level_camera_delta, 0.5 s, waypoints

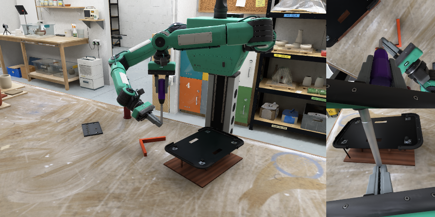R -14 522 1086, 77 45 -46, -51 0 -86, 2. L -3 359 1081, 0 100 0, -100 0 10, 29. Base. Camera 650, 0 38 92, 100 -1 0

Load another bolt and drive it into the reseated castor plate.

R501500500500500500509 L500499500500500501490 B500500500
